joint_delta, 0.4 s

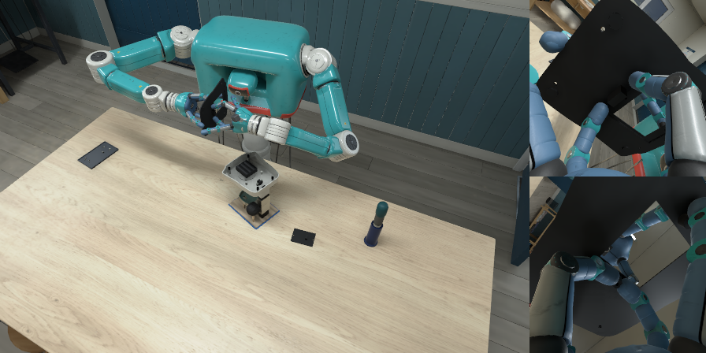R joints 72 60 -68 121 6 15 81, 384 0 391, 0 100 0, 0 0 100, 4, tips 0 -8 110, 78 0 121, 0 9 111, -84 0 117. L joints 44 35 -25 111 -62 49 -44, 401 15 393, -10 -99 3, 1 3 100, 32, tips 0 23 123, 96 0 108, 0 -22 123, -97 0 108. Torso joints 446. Base. Camera 1210 449 1079, -64 -22 -74, -31 95 -1

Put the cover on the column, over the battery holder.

R500500500500500500500496t500509492i497500501m500486489r505500503 L500499499500499499501492t500495500i500500500m500504501r501500500 B500500500
